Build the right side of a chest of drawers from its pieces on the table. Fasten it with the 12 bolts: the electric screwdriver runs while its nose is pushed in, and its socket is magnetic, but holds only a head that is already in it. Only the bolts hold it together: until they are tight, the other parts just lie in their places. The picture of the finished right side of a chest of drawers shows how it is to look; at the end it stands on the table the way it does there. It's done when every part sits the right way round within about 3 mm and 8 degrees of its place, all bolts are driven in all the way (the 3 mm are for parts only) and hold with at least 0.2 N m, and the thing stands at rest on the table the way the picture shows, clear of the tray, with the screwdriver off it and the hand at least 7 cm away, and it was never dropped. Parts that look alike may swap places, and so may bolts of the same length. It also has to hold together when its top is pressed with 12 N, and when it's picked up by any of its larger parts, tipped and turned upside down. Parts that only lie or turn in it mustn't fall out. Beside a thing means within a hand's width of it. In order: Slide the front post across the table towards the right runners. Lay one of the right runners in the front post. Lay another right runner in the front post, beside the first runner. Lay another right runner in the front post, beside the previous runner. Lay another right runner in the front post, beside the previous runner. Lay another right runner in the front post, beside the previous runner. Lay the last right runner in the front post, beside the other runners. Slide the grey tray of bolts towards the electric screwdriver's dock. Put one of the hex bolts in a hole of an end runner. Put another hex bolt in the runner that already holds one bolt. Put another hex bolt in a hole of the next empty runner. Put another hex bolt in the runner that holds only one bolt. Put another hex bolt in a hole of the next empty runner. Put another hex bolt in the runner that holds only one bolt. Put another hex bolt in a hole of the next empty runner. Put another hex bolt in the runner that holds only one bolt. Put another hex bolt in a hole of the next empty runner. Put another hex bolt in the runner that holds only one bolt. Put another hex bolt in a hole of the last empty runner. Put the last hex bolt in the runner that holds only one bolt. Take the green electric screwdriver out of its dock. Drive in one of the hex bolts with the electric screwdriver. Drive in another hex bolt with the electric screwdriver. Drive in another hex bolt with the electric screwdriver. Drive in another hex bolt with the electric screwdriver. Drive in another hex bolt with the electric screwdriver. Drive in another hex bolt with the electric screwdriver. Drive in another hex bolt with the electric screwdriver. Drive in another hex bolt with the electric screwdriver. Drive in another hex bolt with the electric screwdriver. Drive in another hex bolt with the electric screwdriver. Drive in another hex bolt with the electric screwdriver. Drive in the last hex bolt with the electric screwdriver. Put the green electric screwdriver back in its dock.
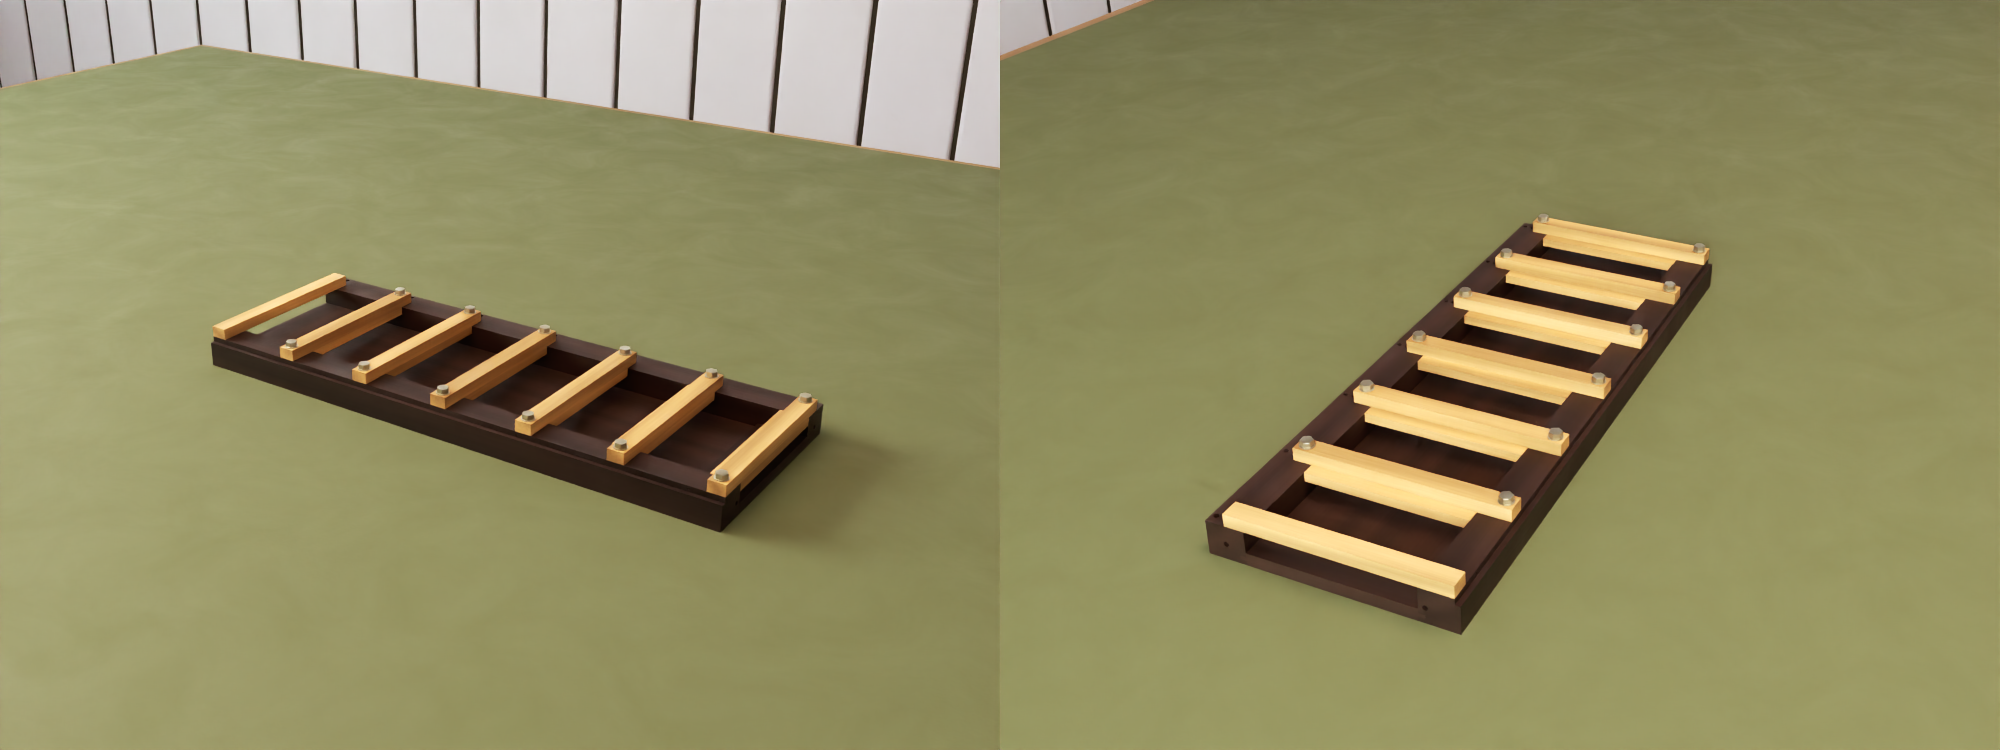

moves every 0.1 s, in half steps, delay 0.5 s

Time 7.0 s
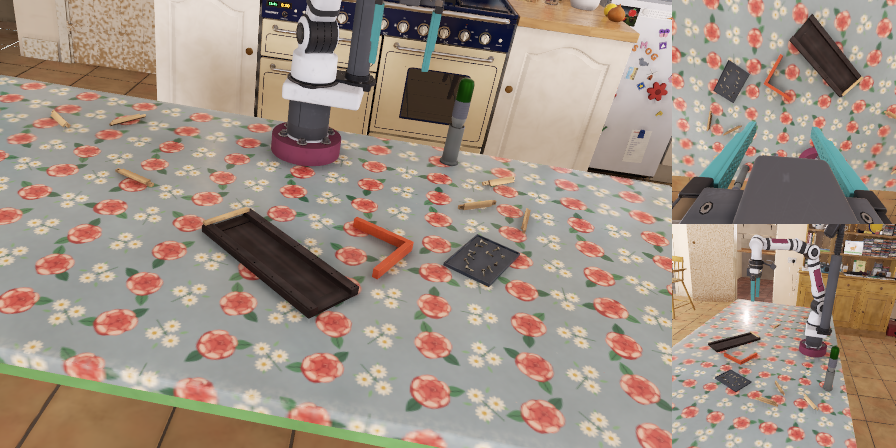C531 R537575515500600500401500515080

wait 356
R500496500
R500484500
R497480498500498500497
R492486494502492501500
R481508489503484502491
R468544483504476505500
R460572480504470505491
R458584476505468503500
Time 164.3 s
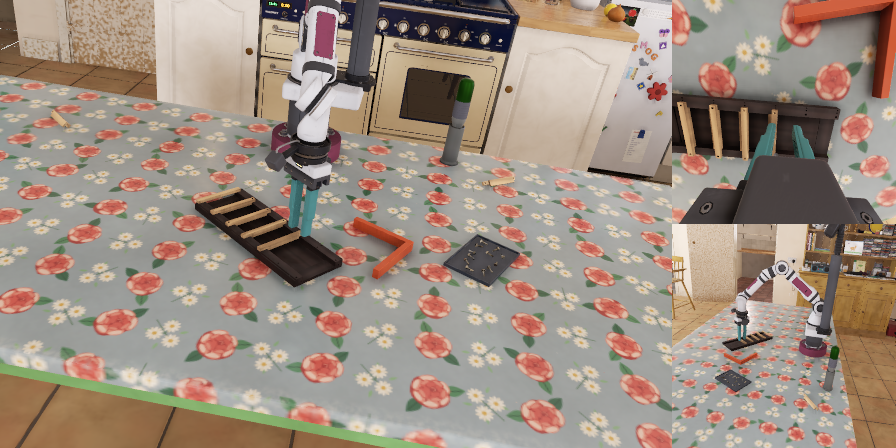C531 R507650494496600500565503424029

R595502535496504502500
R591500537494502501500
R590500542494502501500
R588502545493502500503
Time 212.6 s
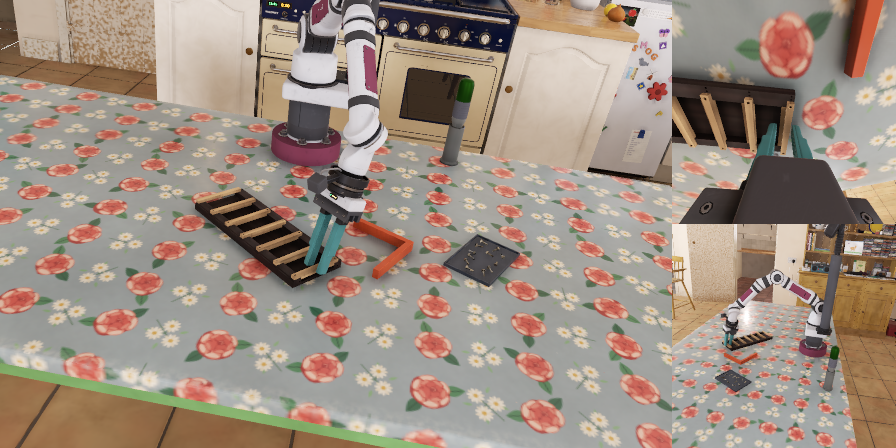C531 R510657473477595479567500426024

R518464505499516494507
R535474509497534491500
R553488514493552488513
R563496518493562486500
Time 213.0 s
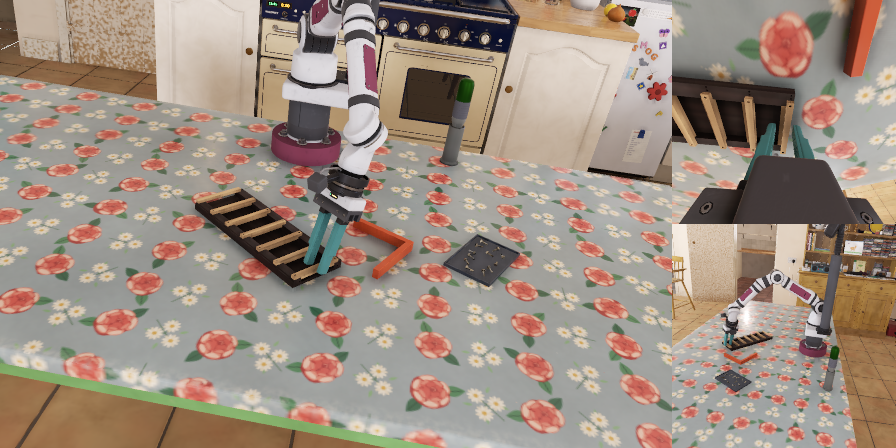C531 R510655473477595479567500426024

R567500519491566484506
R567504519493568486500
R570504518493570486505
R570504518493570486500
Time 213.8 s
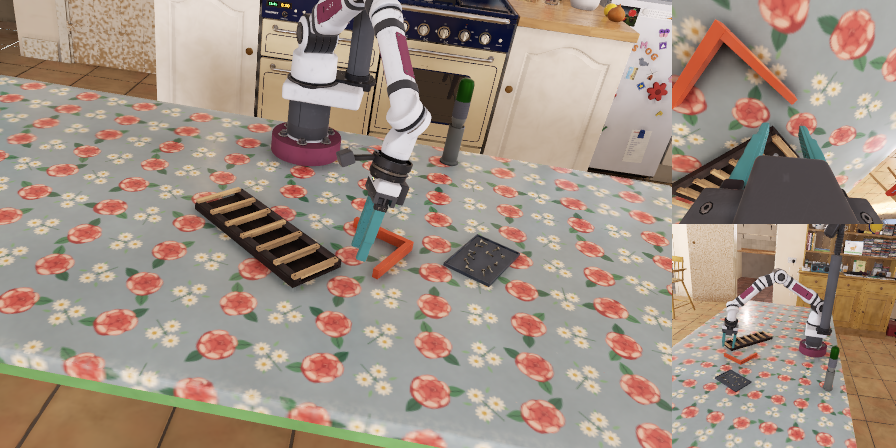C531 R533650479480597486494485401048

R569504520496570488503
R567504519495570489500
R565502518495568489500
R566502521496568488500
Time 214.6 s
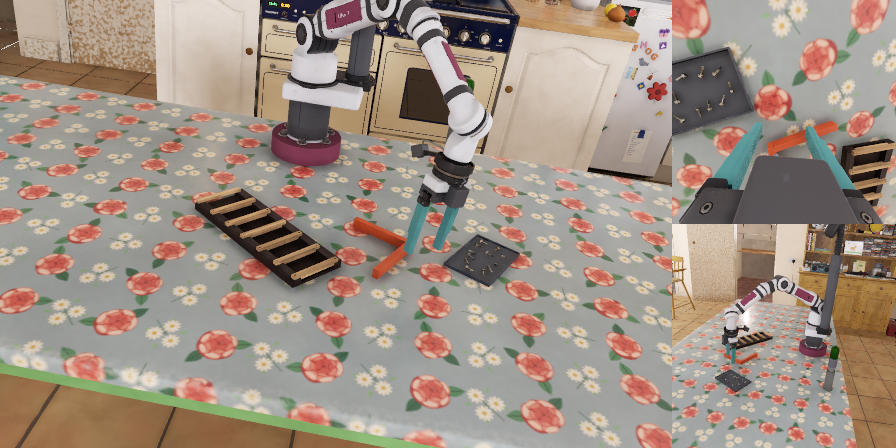C531 R563651488487599494410486460063

R567504519501568491500
R559506516501562491500
R551510513501552491500
R533512508500534493500
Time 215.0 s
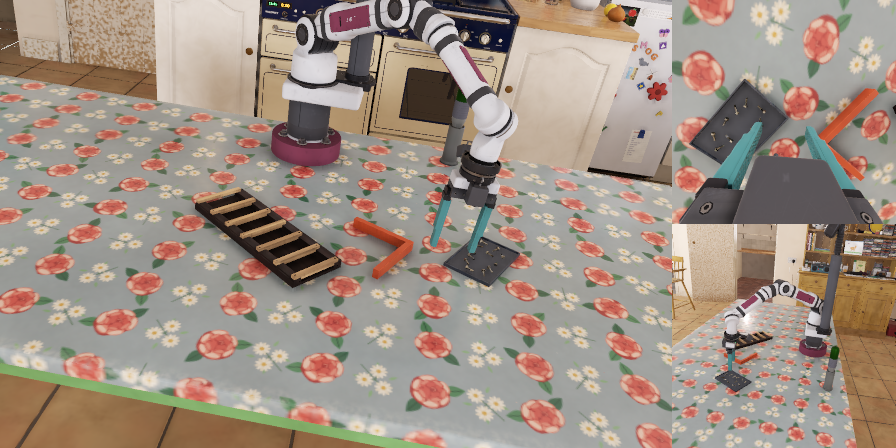C531 R577651493493600498401493513063

R515512503501514496500
R504508501499504497500
hold
hold
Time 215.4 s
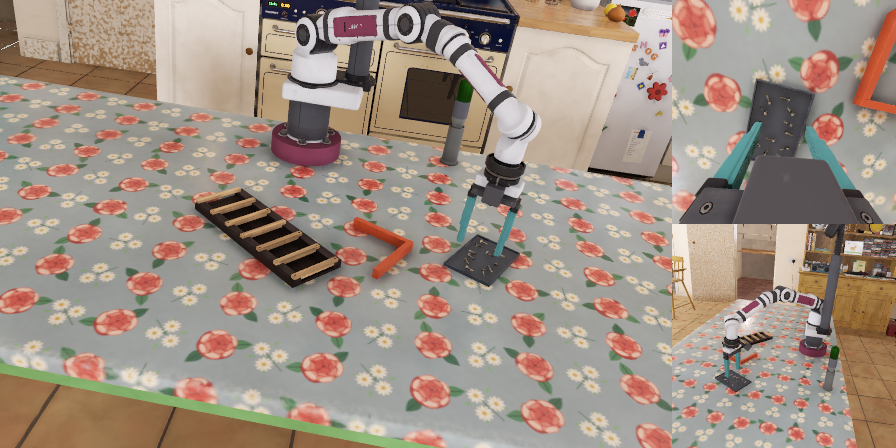C531 R590653498498600501417498556063

hold
hold
hold
hold
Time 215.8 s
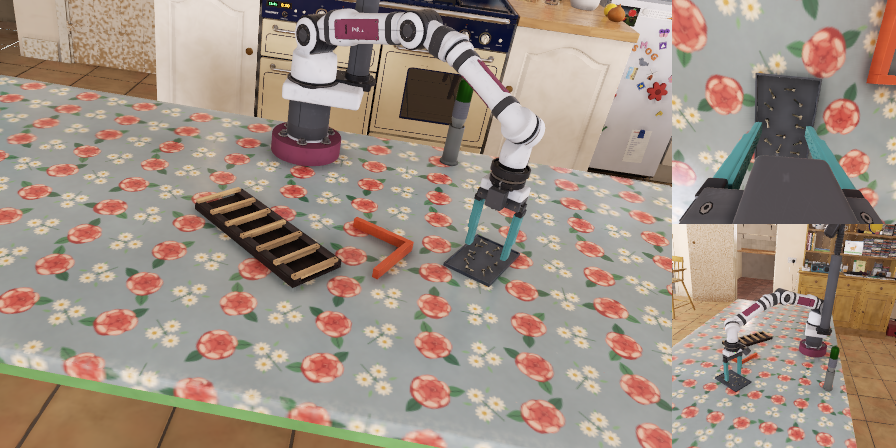C531 R592654498500600501421500562063

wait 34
R495504494
R491510489
R489512488502500501500
R489514488
R493516493
R498512496
R498508499
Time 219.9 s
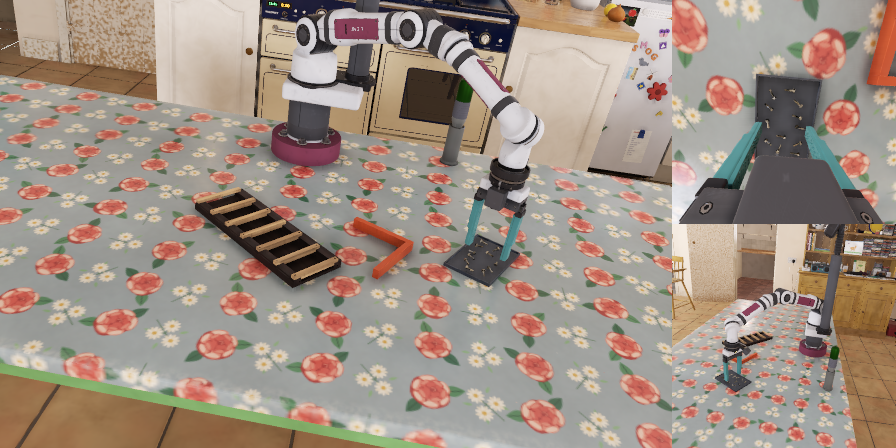C531 R591655497500600501421500562063

R500506500500500500515
hold
R500500500
hold
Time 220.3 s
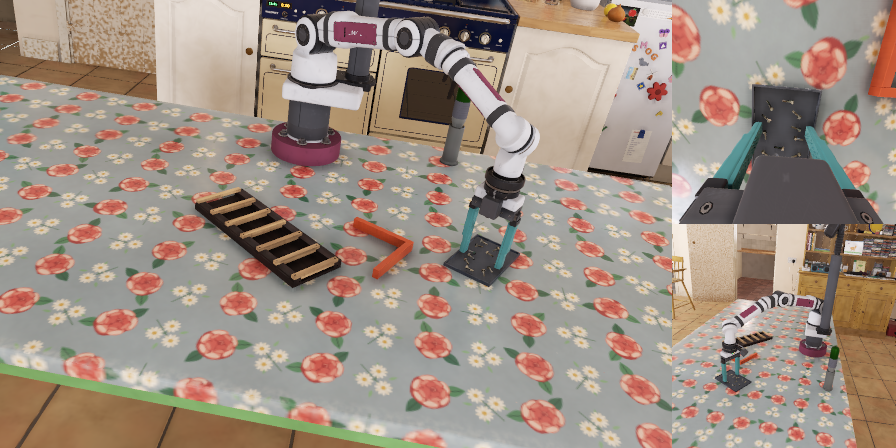C531 R590658495500600501421499562063

hold
hold
hold
hold
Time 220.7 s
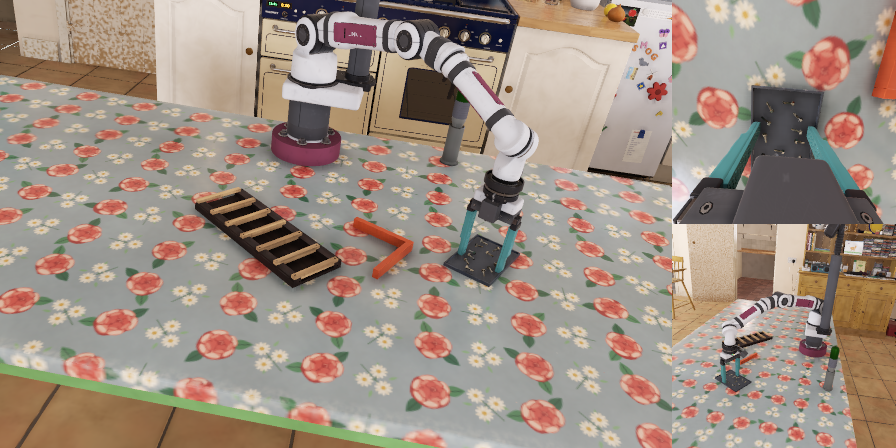C531 R590659495500600501421499562070

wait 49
R500496500
R499494502500498500500
R498490506500494500500
R494488513500488500500
R489488524500478500500
R485490533501470498500
R481492538501466498500
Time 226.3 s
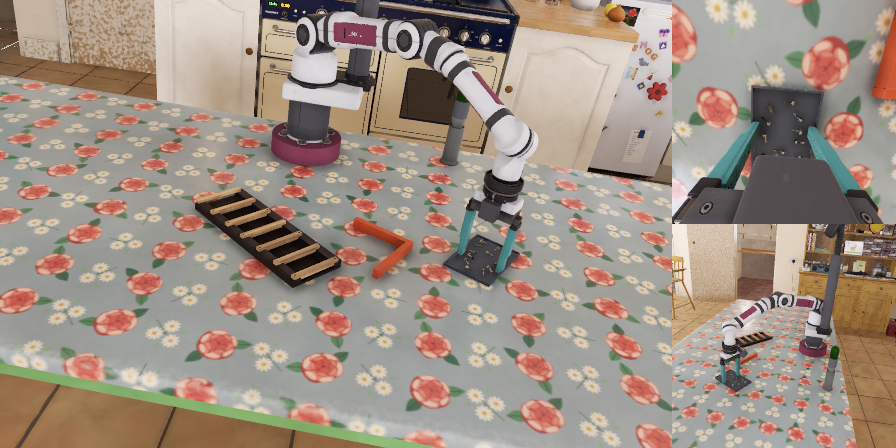C531 R589659495500600501421499561071

R479492539500464500500
R477492540502464501500
R479494541502466501500
R480494540502466501500
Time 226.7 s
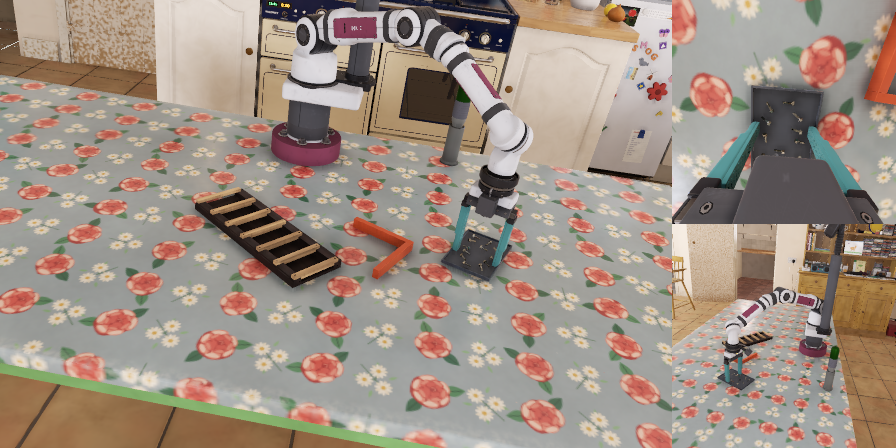C531 R587658500500600501412500548071

R480494540503464499500
R482494541503464499500
R481494543502466501500
R481494543502466501500
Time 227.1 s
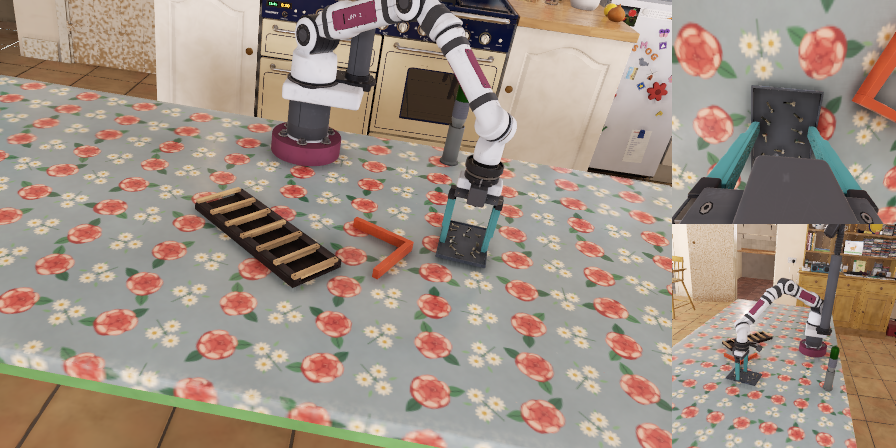C531 R582658509500600500402500522071

R481494543503464502500
R480494544503464502500
R480494544502468501500
R484496538502472501500
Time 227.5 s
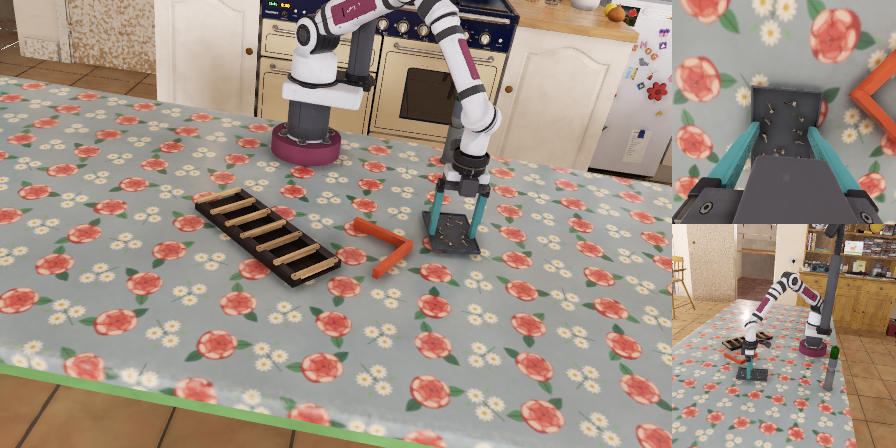C531 R578658518500600500400500494071

R488498528503478499500
R492502516503488499500
R496502507502496501500
R498502503502498501500
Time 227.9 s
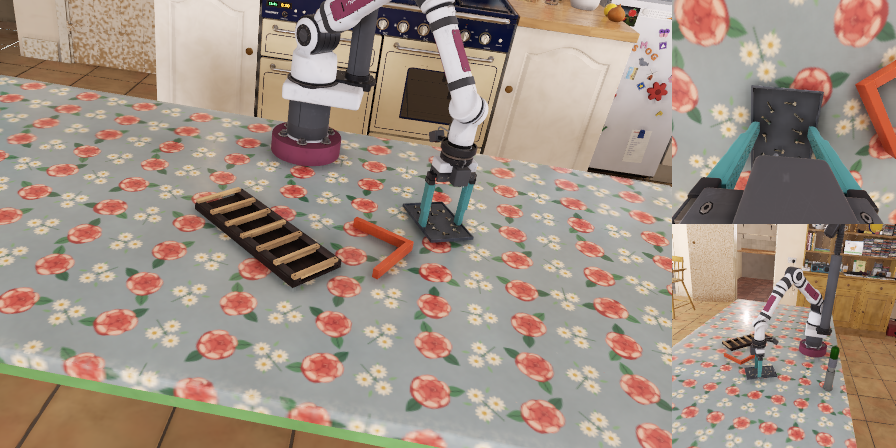C531 R574658527499600500406499467071

hold
hold
R500500500
hold
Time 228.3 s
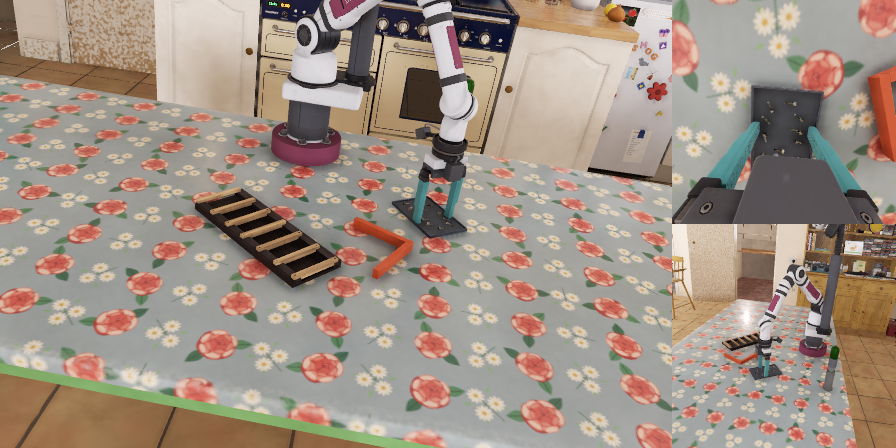C531 R572659531499600500410499456071

hold
hold
hold
hold
hold
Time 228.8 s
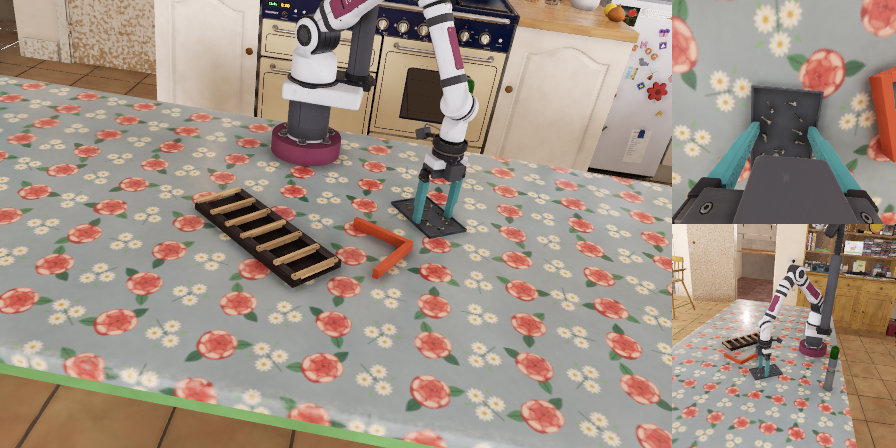C531 R572659531499600501410499456071

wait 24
R500500500501500498490
R500500500501500498490
R500500500501500498490
R500500500500500500503
hold
R500496500
R500490500501502498496
R499482502503506499500
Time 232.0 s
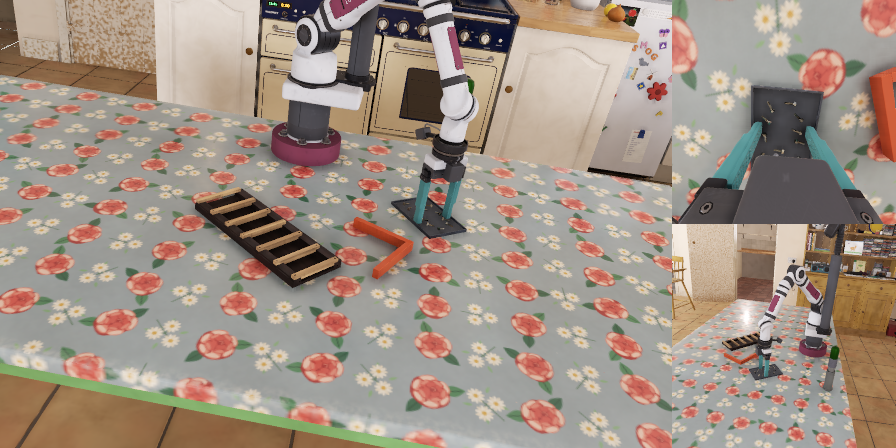C531 R572659531499600501410499456061

R497476505507510500479
R490478508516522501500
R484488513528536502480
R480494515536544500500
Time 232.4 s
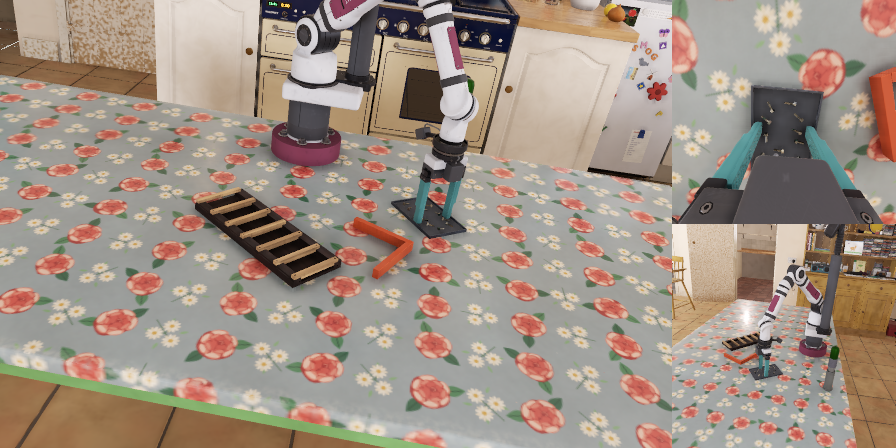C531 R572658531499600501410499456064

R480498515540550501486
R480500515542550499500
R482500516543550498500
R482500516544548496500
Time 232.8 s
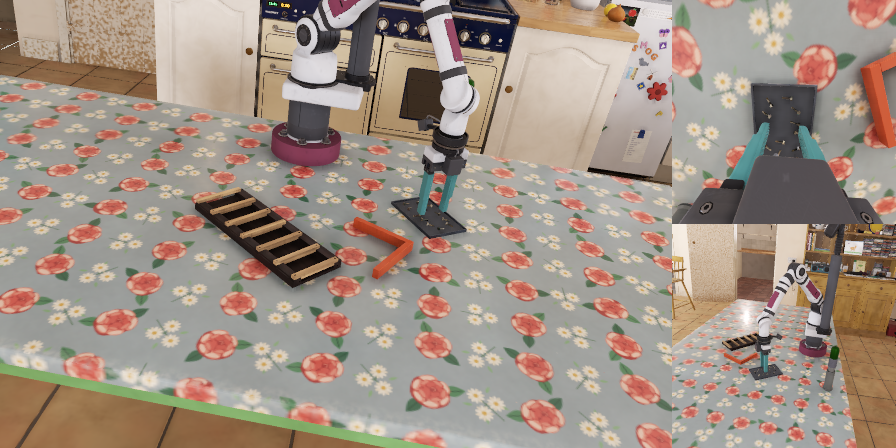C531 R570654533499600510405503468036

R483500515545548494500
R484502513542544492500
R486504510536538493503
R490508508527526496500
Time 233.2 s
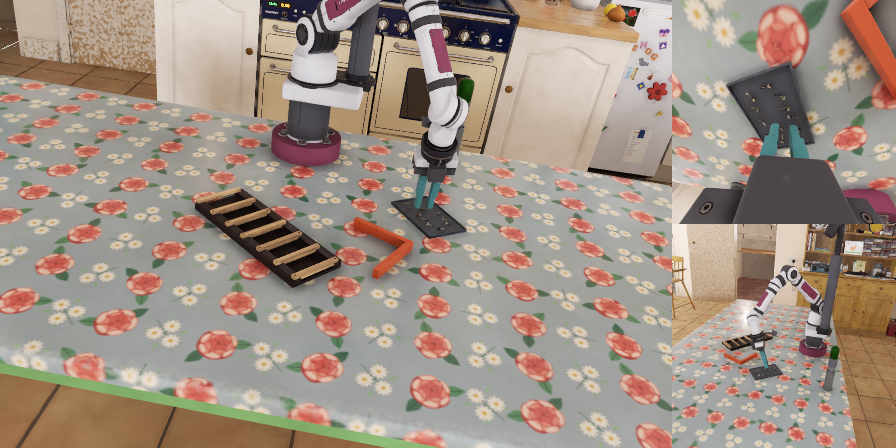C531 R565654536509592538400507507014

R495510504513512499500
R499506502506504499495
hold
hold
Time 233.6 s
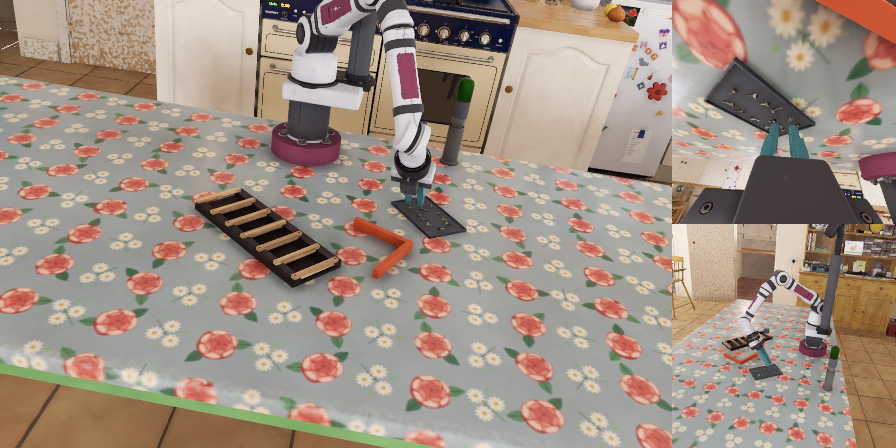C531 R562654540530575559409503542014

hold
hold
hold
hold
